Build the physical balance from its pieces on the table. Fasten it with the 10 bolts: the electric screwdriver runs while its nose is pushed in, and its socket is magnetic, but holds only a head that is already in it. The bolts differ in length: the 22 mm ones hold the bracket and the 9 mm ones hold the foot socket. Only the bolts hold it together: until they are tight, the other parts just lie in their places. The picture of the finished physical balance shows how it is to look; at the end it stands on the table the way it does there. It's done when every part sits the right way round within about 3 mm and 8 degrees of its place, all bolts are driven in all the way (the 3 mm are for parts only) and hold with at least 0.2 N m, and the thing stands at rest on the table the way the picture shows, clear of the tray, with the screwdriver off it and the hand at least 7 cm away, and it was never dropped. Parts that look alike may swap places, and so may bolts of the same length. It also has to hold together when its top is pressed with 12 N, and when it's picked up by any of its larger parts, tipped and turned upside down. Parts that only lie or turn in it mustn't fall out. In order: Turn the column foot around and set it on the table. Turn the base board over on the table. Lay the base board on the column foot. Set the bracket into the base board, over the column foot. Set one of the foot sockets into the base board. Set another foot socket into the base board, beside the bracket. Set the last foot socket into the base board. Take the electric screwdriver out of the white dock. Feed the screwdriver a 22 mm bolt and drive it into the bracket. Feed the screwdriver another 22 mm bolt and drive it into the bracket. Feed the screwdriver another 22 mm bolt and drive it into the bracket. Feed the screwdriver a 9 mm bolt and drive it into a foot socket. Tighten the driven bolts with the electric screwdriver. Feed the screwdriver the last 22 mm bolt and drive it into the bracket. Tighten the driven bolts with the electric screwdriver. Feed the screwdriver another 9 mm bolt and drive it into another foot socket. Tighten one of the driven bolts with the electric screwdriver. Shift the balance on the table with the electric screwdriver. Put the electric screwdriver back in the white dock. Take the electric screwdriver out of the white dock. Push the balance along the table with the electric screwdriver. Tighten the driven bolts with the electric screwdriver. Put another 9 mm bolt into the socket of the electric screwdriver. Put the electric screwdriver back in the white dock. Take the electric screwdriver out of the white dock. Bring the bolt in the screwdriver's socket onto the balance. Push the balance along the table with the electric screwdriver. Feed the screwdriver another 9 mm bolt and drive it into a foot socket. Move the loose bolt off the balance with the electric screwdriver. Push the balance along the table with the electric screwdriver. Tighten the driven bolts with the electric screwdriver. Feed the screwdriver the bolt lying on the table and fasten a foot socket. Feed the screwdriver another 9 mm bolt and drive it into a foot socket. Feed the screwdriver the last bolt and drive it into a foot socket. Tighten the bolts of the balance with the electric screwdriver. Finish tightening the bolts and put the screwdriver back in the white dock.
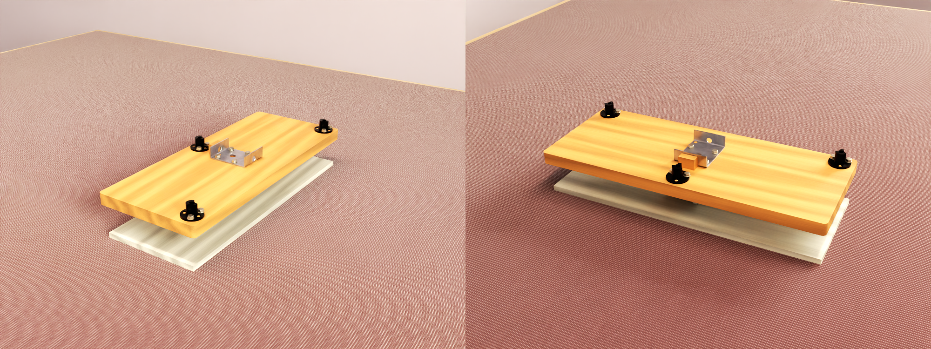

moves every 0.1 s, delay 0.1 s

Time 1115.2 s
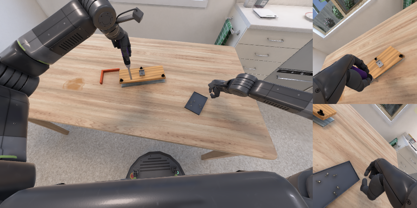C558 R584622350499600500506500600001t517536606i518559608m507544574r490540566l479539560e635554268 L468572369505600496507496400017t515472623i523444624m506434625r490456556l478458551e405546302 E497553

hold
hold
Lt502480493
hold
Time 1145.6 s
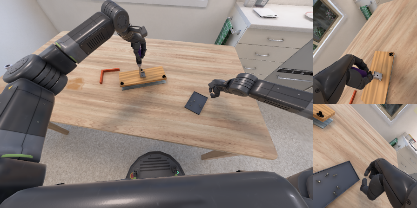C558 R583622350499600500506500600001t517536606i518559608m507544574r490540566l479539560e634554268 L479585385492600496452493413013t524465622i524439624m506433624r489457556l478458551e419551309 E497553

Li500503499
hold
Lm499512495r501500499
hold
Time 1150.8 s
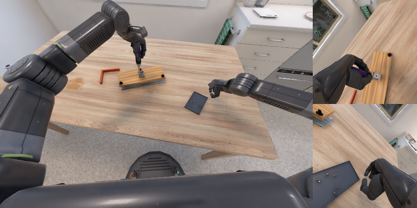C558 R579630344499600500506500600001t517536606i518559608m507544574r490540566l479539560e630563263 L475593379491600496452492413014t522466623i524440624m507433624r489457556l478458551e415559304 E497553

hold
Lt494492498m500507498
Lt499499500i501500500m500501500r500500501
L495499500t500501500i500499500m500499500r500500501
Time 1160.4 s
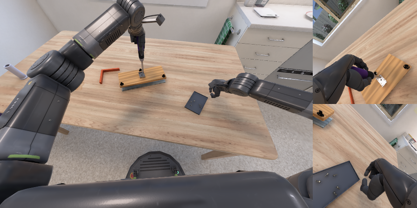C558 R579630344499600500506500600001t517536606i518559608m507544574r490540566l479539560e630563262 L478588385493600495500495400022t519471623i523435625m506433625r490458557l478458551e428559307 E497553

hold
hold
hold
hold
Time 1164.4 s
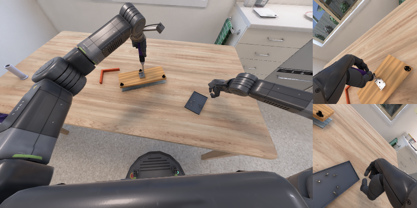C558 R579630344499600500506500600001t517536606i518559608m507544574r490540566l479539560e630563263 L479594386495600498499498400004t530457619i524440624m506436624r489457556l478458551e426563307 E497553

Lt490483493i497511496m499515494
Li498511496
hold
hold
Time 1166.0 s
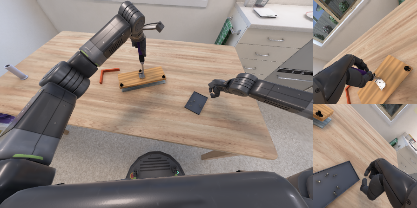C558 R579630344499600500506500600001t517536606i518559608m507544574r490540566l479539560e630563262 L479593385495600497499497400004t530457619i523439624m506436625r489457556l478458551e428566306 E497553

hold
hold
hold
hold
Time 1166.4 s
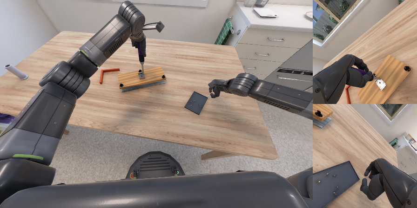C558 R579630344499600500506500600001t517536606i518559608m507544574r490540566l479539560e630563262 L478593385494600497499497400005t530458620i523439624m506436625r489457556l478458551e428566306 E497553

hold
hold
hold
Li499507498
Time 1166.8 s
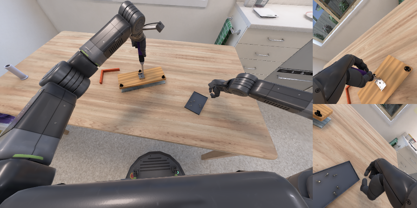C558 R579630344499600500506500600001t517536606i518559608m507544574r490540566l479539560e630563262 L478593385494600496499496400005t530458620i523440624m506436625r489457556l478458551e428566306 E497553

hold
hold
Lt495494498i499504498m500507497
Lt498498500i500501500m500502500r500500499
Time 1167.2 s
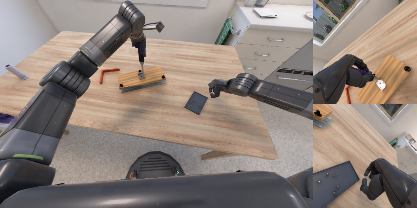C558 R579630344499600500506500600001t517536606i518559608m507544574r490540566l479539560e630563262 L478593385494600496499496400004t530458620i523440624m506436625r489457556l478458551e428566306 E497553

L498502498t500501500i500499500m500499500r500500499
L497500499497500501500t499502500i500499500m500499500r500500499
L496500501496500500500t498502500i500498500m500498500r501500500
L497500501t498503501i500498500m500498500r501500500
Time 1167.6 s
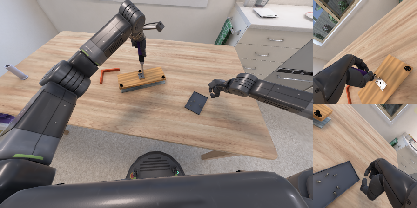C558 R579630344499600500506500600001t517536606i518559608m507544574r490540566l479539560e630563263 L478593385494600495500495400007t532459620i523438624m506434625r489458556l478458551e429566307 E497553

Lt494511503i500493500m500494500r500501502l500501501
L499501499t491518505i500493501m500495500r501501504l501503503
L499502499t489520505m500498500r501501505l500501504
L499503499t482516502r501503507l501501503
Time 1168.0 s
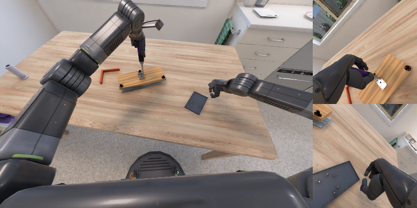C558 R579630344499600500506500600001t517536606i518559608m507544574r490540566l479539560e630563262 L478593386494600493500493400028t527472623i523430625m506429625r489458558l478460553e430565307 E497553

Lt484510500r501501510l501501506
L499503499t485505499r501501510
L499503499t491501499
Lt495498500r500499504
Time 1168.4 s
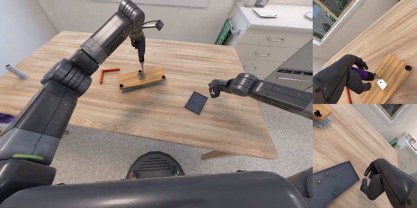C558 R583621350499600500506500600001t517536606i518559608m507544574r490540566l479539560e634554269 L481585391494600493500493400040t510485624i523430626m506430625r490460567l479461559e434557312 E497553

Lt500496500r500500503
Lt502495500r500499501
Lt504495500
L499502499t505496500r500498499
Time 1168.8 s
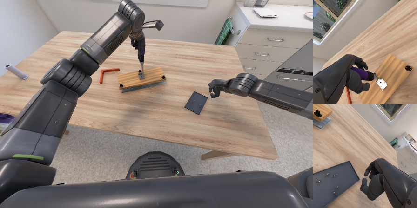C558 R583622350499600500506500600001t517536606i518559608m507544574r490540566l479539560e634554269 L481585391494600493500493400037t507482624i523430626m506430625r490460571l479461559e434557312 E497553

Lt505496500r500499498
L499501499t504497500
Lt503497500i500502500m500501500r500501496
Lt502498500i501500500m501500500r500500498
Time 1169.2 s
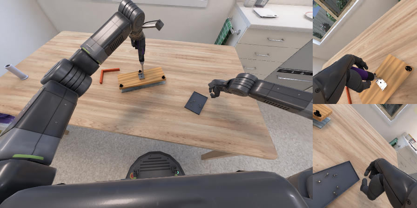C558 R579630344499600500506500600001t517536606i518559608m507544574r490540566l479539560e630563263 L478593386494600493500493400033t513478624i523430626m506430625r490459570l479461559e430565307 E497553

L498502498t501501500i500505500m500505500r500501497
L498501497i500505500m500505500
Li500506500m500505500
Li500506500m500505500
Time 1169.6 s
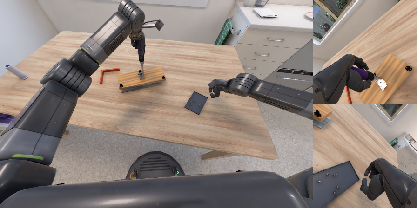C558 R579630344499600500506500600001t517536606i518559608m507544574r490540566l479539560e630563263 L478593386494600493499493400029t515478624i524434626m506433625r490460567l479461559e430565307 E497553

Li500506500m500500499
Lt500495500i499503499m500502499
L499502498t501485497i499506497m500507497r500500497l500499498
Lt502477494i498510496m499512496l500500497
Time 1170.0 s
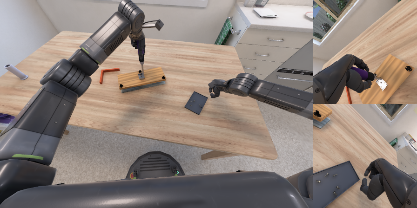C558 R579630344499600500506500600001t517536606i518559608m507544574r490540566l479539560e630563262 L478593386494600493499493400026t515477624i524437626m506435625r490460567l479461559e430565307 E497553

Lt502476493i498512496m499512495r500500497l501500497
Li498512496r500500497l501500498
Lr500500497l501499498
Lr500500497l500500498
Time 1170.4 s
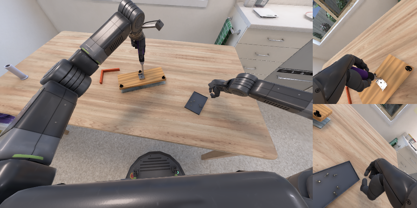C558 R579630344499600500506500600001t517536606i518559608m507544574r490540566l479539560e630563263 L478593386494600493499493400022t516475624i524438625m506436625r490460564l479461556e430565307 E497553

Lr500500497l500500498
Lt501477493r500500497l500500498
Ll500499498
Lr500500497l500499498e517522498
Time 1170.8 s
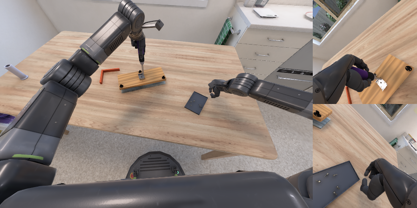C558 R579630344499600500506500600001t517536606i518559608m507544574r490540566l479539560e630563263 L478593386494600493499493400022t516475624i524439625m506436625r490460562l479460554e430565307 E497553

L498501499
L495501498500499498500t500477493r500499497l500499499
L491500497501500496500l500499499
L487501495502500493500r500499497
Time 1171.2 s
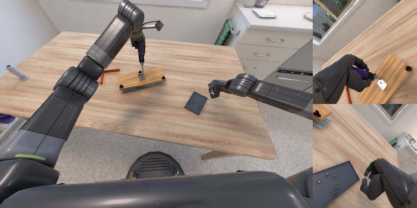C558 R583622350499600500506500600001t517536606i518559608m507544574r490540566l479539560e634555269 L481585391495600493500493400022t516475624i524439625m506436625r490460560l478459552e437563312 E497553

L484501494502500491500
L483502494502500490500m500511496r500499498
L483502494503500490500
L484503495503500490500
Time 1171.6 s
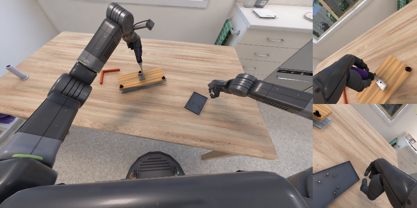C558 R583622350499600500506500600001t517536606i518559608m507544574r490540566l479539560e634555269 L477585390507600496499496400022t516475624i524439625m506436625r490459558l478459551e429568309 E497553

L483504495502500490500
L483505495502500489500r500499499
L484506495502500489500
L485506495502500490500t499477493
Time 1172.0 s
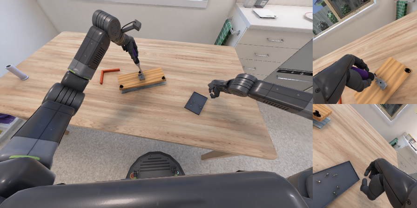C558 R583622350499600500506500600001t517536606i518559608m507544574r490540566l479539560e634555269 L471586388521598500498500400022t516475624i524439625m506436625r490459558l478459551e421575305 E497553

L486505495502500491500
L490502496501500494500r500499498
L494498497
L497491497500500500500
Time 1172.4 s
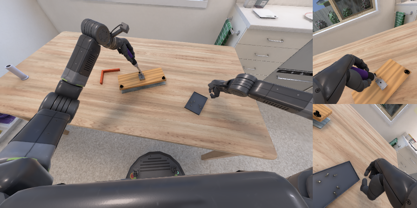C558 R583622350499600500506500600001t517536606i518559608m507544574r490540566l479539560e634555269 L467587387533594503499503400022t516475624i524439625m506436625r490459557l478459551e416580300 E497553

L498484497r500499499
L498481498
L497483499r500499499
L497489499
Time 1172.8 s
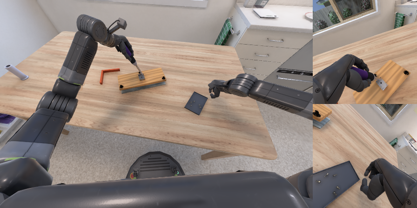C558 R584622350499600500506500600001t517536606i518559608m507544574r490540566l479539560e635554268 L466583386533594503499503400022t515475624i524439625m506436625r490458557l478459551e416578301 E497553

hold
hold
hold
hold
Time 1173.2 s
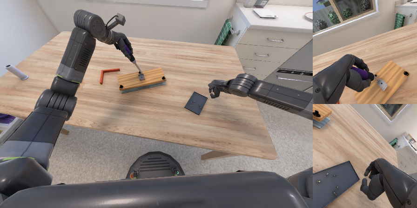C558 R584622350499600500506500600001t517536606i518559608m507544574r490540566l479539560e635554268 L466581386533594503499503400022t515475624i524439625m506436625r490458557l478459551e416577301 E497553

hold
L500497499
L502496498500499503500
L506495497499499507500i498510496
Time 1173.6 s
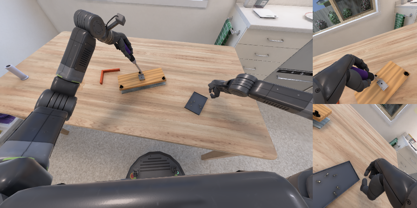C558 R584622350499600500506500600001t517536606i518559608m507544574r490540566l479539560e635554268 L466581386533594503499503400022t515475624i524439625m506436625r490458557l478459551e416577301 E497553

L512494496497499512500
L516493496496499517500
L519494495496498520500
L518495495496498520500
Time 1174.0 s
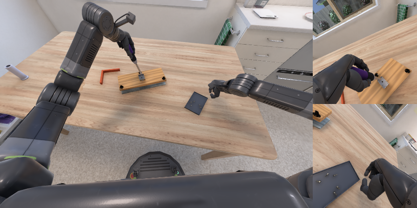C558 R584622350499600500506500600001t517536606i518559608m507544574r490540566l479539560e635554268 L470580385518598500500500400022t515475624i524439625m506436625r490458557l478459551e421572305 E497553

L515498495497499516500
L509500496498499511500
L504502497499500506500
L501501499t501477493
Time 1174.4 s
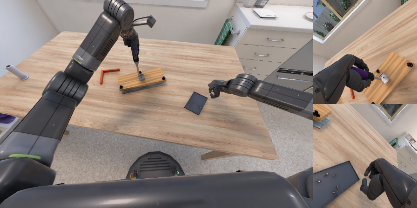C558 R583622350499600500506500600001t517536606i518559608m507544574r490540566l479539560e634554268 L475579384496600495503495400022t515475624i524439625m506436625r490458557l478459551e429565310 E497553

hold
hold
hold
hold
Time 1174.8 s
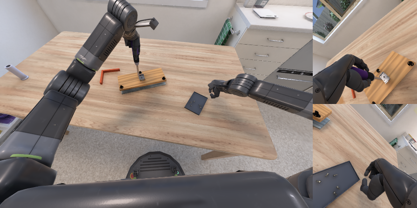C558 R583622350499600500506500600001t517536606i518559608m507544574r490540566l479539560e634554268 L476580384494600495503495400022t515475624i524439625m506436625r490458557l478459551e430565310 E497553

hold
hold
hold
hold
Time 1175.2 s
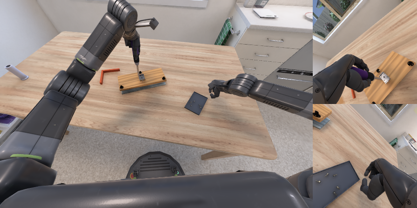C558 R583622350499600500506500600001t517536606i518559608m507544574r490540566l479539560e634554268 L476580384494600495503495400022t515475624i524439625m506436625r490458557l478459551e430565310 E497553

hold
hold
hold
hold
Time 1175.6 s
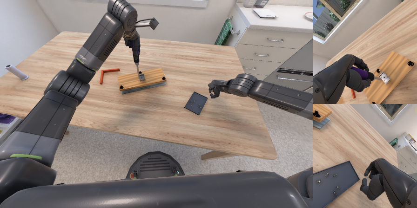C558 R583622350499600500506500600001t517536606i518559608m507544574r490540566l479539560e634554268 L476580384494600495503495400022t515475624i524439625m506436625r490458557l478459551e430565310 E497553

hold
hold
hold
Li498510497
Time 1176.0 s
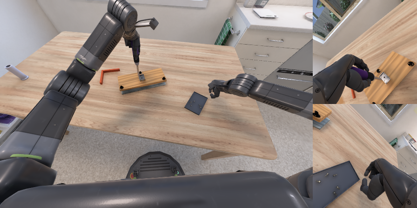C558 R583622350499600500506500600001t517536606i518559608m507544574r490540566l479539560e634554268 L476580384494600495503495400022t515475624i524439625m506436625r490458557l478459551e430565310 E497553

hold
hold
Lt501477492
hold
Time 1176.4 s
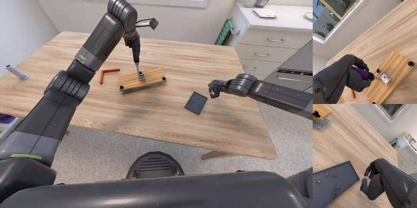C558 R583622350499600500506500600001t517536606i518559608m507544574r490540566l479539560e634554268 L476580384494600495503495400022t515475624i524439625m506436625r490458557l478459551e430565310 E497553

hold
hold
hold
hold
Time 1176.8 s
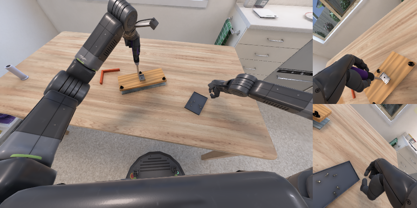C558 R583622350499600500506500600001t517536606i518559608m507544574r490540566l479539560e634554268 L476580384494600495503495400022t515475624i524439625m506436625r490458557l478459551e430565310 E497553

hold
hold
hold
hold
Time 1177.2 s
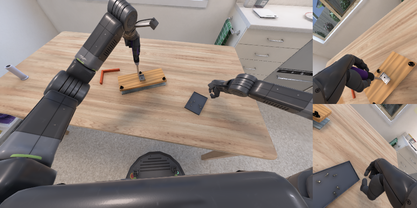C558 R583622350499600500506500600001t517536606i518559608m507544574r490540566l479539560e634554268 L476580384494600495503495400022t515475624i524439625m506436625r490458557l478459551e430565310 E497553

hold
hold
hold
hold
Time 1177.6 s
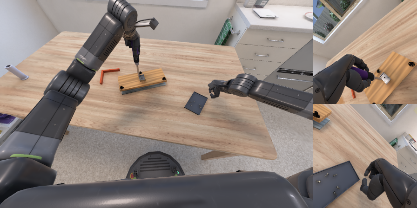C558 R583622350499600500506500600001t517536606i518559608m507544574r490540566l479539560e634554268 L476580384494600495503495400022t515475624i524439625m506436625r490458557l478459551e430565310 E497553

hold
hold
hold
L499498499
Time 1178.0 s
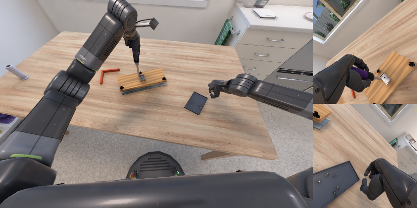C558 R583622350499600500506500600001t517536606i518559608m507544574r490540566l479539560e634554268 L476580384494600495503495400022t515475624i524439625m506436625r490458557l478459551e430565310 E497553

L500498500
L500498501
L501498501
hold
